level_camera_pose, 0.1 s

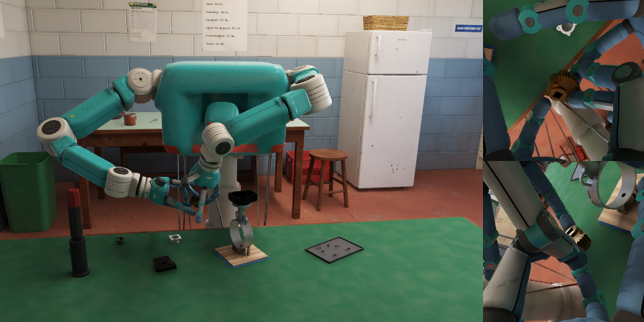R -134 437 1173, 96 26 15, -28 95 14, 5, tips 0 -9 123, 83 0 118, 0 10 123, -83 0 118. L -123 437 1160, -31 89 33, -94 -24 -22, 43, tips 0 28 123, 93 0 112, 0 -28 123, -93 0 111. Base. Camera 587, 0 27 96, 100 -1 0
R467609543596526515472595514005t500500500i500500500m500500500r500500500 L469609540469589533406476478043t500500500i500500500m500500500r500500500 B500500500

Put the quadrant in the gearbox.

R466609543596526515472595514000t500504498m500494497 L469609540469589533406476478025t500488500i503500496m500511500r497500497
